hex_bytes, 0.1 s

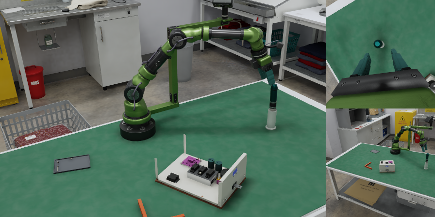R 431 647 1499, 35 93 7, 22 -1 -97, 60. Camera 905, -2 46 89, 100 4 0

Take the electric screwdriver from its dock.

82F7DC8047DF7FE8575D4
